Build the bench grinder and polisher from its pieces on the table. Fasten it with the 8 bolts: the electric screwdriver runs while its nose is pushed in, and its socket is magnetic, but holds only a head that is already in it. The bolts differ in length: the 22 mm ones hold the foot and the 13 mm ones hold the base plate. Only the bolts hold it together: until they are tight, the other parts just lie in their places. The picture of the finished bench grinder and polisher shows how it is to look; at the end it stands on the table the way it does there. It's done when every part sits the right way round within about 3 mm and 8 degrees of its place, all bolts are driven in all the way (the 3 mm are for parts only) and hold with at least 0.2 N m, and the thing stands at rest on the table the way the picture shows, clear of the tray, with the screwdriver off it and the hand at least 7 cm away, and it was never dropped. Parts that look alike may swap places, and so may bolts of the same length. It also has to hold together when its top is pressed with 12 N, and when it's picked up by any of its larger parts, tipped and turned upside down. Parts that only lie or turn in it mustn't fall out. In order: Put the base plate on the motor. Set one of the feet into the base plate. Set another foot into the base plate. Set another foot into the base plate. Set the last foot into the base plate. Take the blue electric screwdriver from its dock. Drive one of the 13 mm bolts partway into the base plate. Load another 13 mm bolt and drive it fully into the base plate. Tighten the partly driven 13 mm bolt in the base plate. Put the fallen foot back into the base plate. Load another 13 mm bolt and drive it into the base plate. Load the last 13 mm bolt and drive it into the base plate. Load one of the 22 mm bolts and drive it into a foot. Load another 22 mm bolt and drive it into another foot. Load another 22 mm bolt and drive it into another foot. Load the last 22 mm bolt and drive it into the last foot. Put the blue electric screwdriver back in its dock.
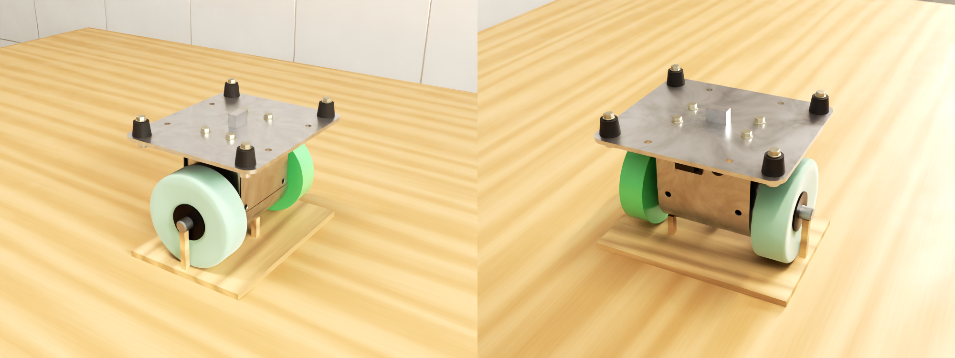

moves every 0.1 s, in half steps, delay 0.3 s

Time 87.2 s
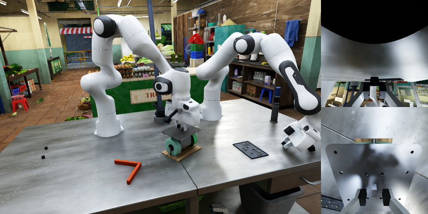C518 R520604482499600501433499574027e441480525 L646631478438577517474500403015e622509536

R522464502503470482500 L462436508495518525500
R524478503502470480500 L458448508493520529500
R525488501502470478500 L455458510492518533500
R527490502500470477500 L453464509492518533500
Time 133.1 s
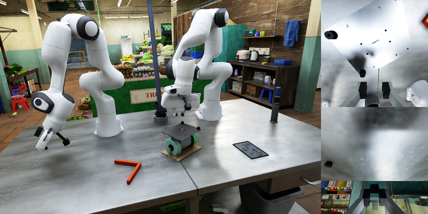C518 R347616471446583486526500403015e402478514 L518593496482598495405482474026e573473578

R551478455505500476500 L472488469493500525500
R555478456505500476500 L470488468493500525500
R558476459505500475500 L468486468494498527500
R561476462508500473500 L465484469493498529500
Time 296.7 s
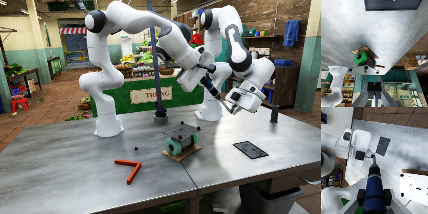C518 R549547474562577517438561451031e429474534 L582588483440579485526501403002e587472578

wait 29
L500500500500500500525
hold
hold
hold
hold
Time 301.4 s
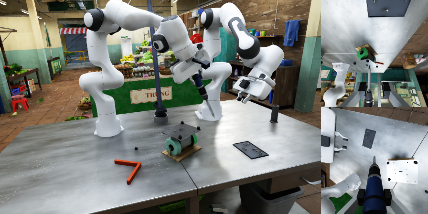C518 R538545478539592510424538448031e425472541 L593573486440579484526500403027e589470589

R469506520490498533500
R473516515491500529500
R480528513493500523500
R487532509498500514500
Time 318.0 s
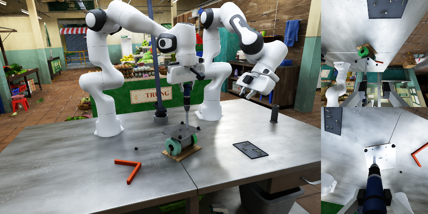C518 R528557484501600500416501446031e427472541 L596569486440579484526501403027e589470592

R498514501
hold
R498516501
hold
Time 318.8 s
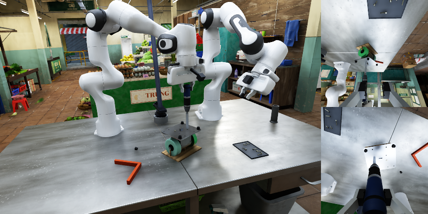C518 R528558484501600500416501445031e427472541 L596569486440579484526501403027e589470592

hold
hold
hold
R498516501
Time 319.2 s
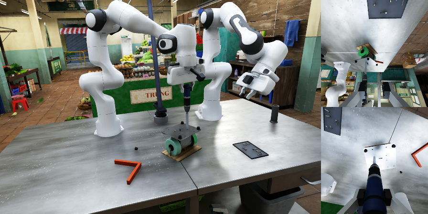C518 R528558484501600500416501446031e427472541 L596569486440579484526501403027e589470592

hold
hold
R498516501
hold
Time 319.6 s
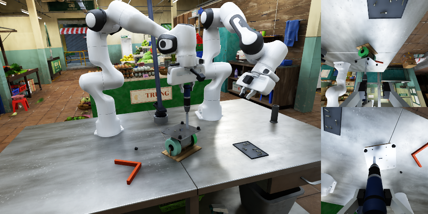C518 R528558484501600500416500446031e427472541 L596569486440579484526501403027e589470592

hold
hold
R498516499
hold
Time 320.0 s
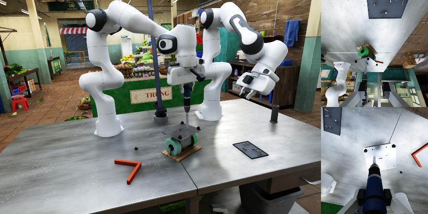C518 R528558484501600500416500446031e427472540 L596569486440579484526501403027e589470592

hold
hold
hold
R498516501
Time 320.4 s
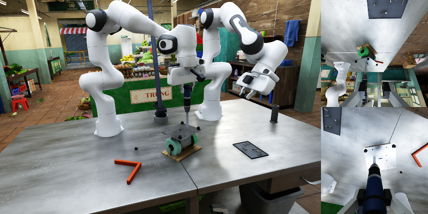C518 R528558484500600500416500446031e427472540 L596569486440579484526501403027e589470592

hold
hold
hold
hold
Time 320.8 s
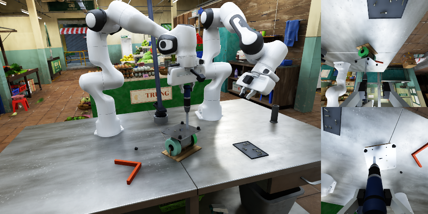C518 R528559484500600500416500446031e427472540 L596569486440579484526501403027e589470592

hold
hold
hold
hold
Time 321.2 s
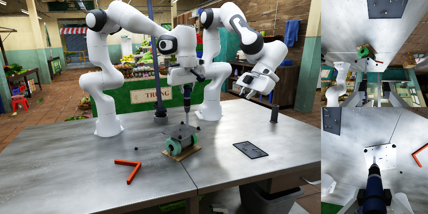C518 R528559484500600500416500446031e427472540 L596569486440579484526501403027e589470592

hold
hold
hold
hold
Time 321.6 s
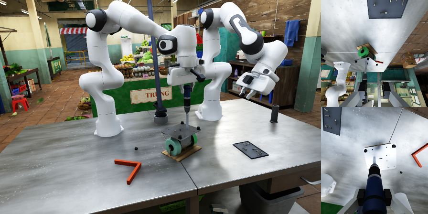C518 R528559484500600500416500445031e427472540 L596569486440579484526501403027e589470592

hold
hold
hold
hold
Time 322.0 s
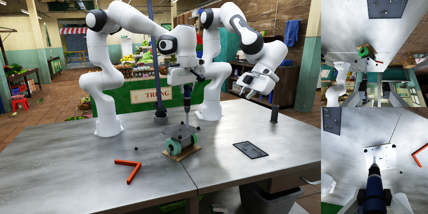C518 R528559484500600500416500445031e427472540 L596569486440579484526501403027e589470592

hold
hold
hold
hold
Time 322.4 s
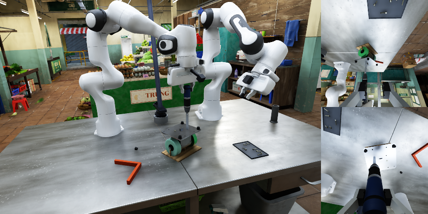C518 R528559484500600500416500446031e427472540 L596569486440579484526501403027e589470592

hold
hold
hold
hold
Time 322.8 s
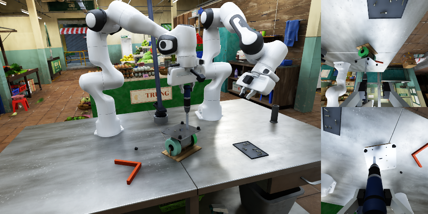C518 R528559484500600500416500446031e427472540 L596569486440579484526501403027e589470592

hold
hold
hold
hold
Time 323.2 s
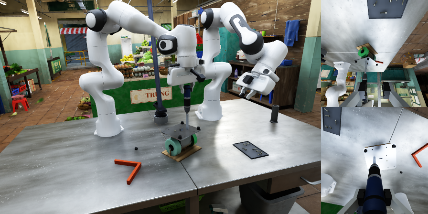C518 R528559484500600500416500446031e427472540 L596569486440579484526501403027e589470592

hold
hold
hold
hold
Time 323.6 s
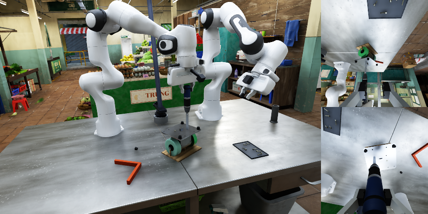C518 R528559484500600500416500446031e427472540 L596569486440579484526501403027e589470592

hold
hold
hold
hold
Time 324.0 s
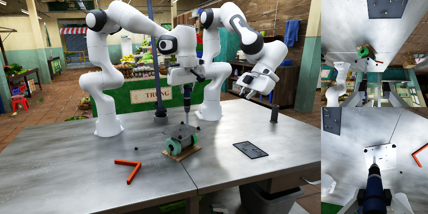C518 R528559484500600500416500446031e427472540 L596569486440579484526501403027e589470592

hold
hold
hold
hold
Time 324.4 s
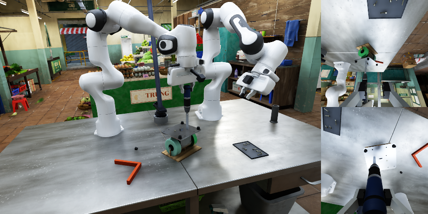C518 R528559484500600500416500446031e427472540 L596569486440579484526501403027e589470592

hold
hold
hold
hold
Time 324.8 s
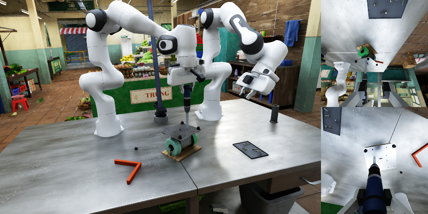C518 R528559484500600500416500446031e427472540 L596569486440579484526501403027e589470592

hold
hold
R496506501
R496498501
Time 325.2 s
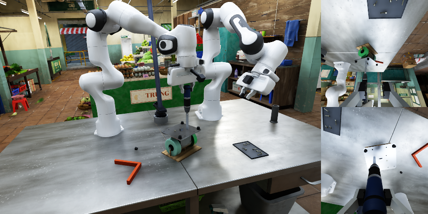C518 R528559484500600500416500446031e427472540 L596569486440579484526501403027e589470592

R496482501
R496468499
R474458490
R444462479
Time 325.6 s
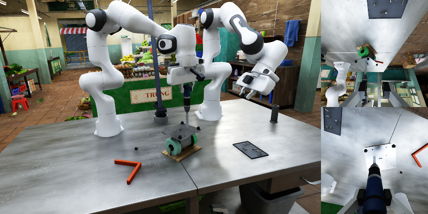C518 R527558484501600500416501445031e427472541 L596569486440579484526501403027e589470592

R428480475
R433504478
R458518487
R483522495
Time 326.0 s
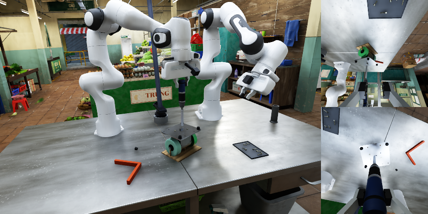C518 R519551481501600500416500445031e424471547 L596569486440579484526501403027e589470592

R498514499
R500506500
hold
hold
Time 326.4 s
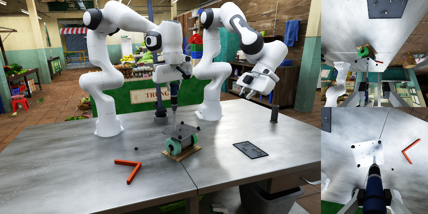C518 R512555478500600500416500446031e421471551 L596569486440579484526501403027e589470592

hold
R500498500
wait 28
R502500501
R502504501
R502504501
R502502501
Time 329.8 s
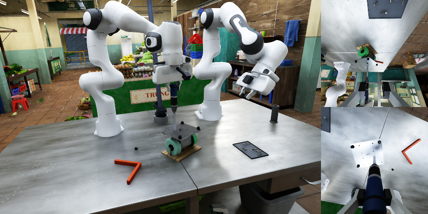C518 R512555478500600500416500446031e421471551 L596569486440579484526501403027e589470592

R500502500
R500502500
R500502500
R500504500
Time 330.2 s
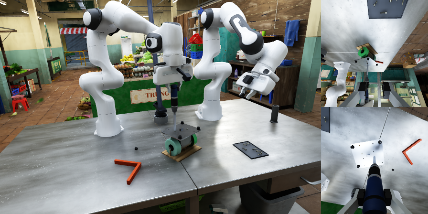C518 R512556479500600500416500446031e422471550 L596569486440579484526501403027e589470592

hold
hold
hold
hold
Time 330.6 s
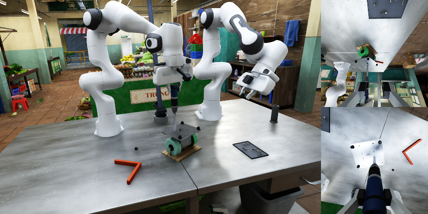C518 R512556478500600500416500446031e422471550 L596569486440579484526501403027e589470592

hold
hold
hold
hold
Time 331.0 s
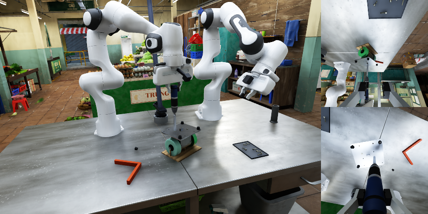C518 R512556478500600500416500446031e422471550 L596569486440579484526501403027e589470592

hold
hold
hold
hold
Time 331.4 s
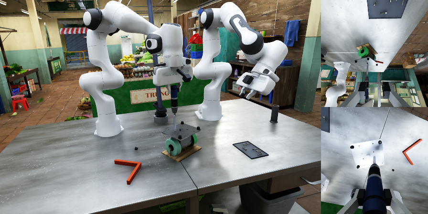C518 R512557478500600500416500446031e422471550 L596569486440579484526501403027e589470592

hold
hold
hold
hold
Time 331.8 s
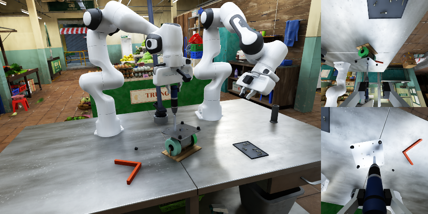C518 R512557478500600500416500446031e422471550 L596569486440579484526501403027e589470592

hold
hold
hold
hold
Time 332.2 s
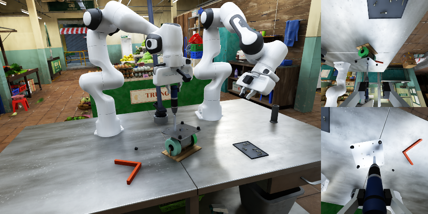C518 R512557478500600500416500446031e422471550 L596569486440579484526501403027e589470592

hold
hold
hold
hold
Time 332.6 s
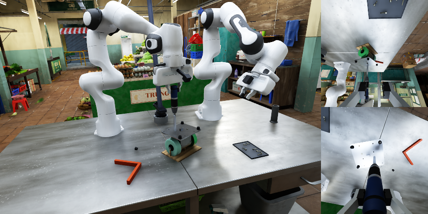C518 R512557478500600500416500446031e422471550 L596569486440579484526501403027e589470592

hold
hold
hold
hold
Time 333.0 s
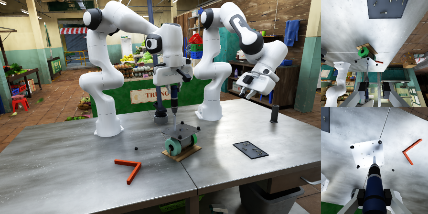C518 R512557478500600500416500446031e422471550 L596569486440579484526501403027e589470592

hold
hold
hold
hold
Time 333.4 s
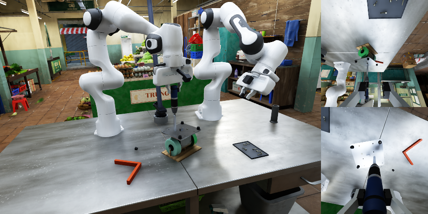C518 R512557478500600500416500446031e422471550 L596569486440579484526501403027e589470592

hold
hold
hold
hold
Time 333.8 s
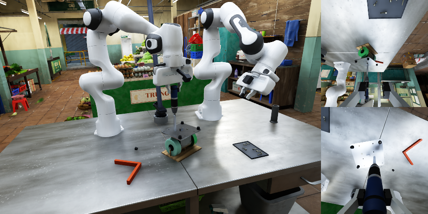C518 R512557478500600500416500446031e422471550 L596569486440579484526501403027e589470592

hold
hold
R500502500
R500508500
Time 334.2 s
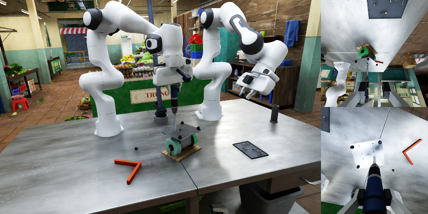C518 R512557478500600500416500446031e422471550 L596569486440579484526501403027e589470592

R500514500
R498518499
R498516499
hold
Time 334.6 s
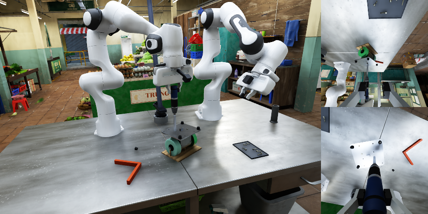C518 R512557478500600500416500446031e422471550 L596569486440579484526501403027e589470592

R499514502
hold
hold
R498514499
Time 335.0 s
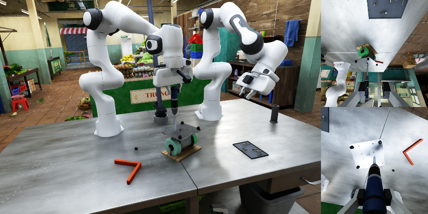C518 R512558478500600500416500446031e422471549 L596569486440579484526501403027e589470592

hold
hold
hold
R499514502
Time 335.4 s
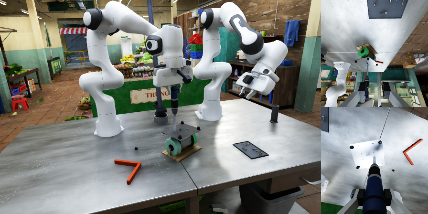C518 R512558478500600500416500445031e422471549 L596569486440579484526501403027e589470592

hold
hold
R498514499
hold
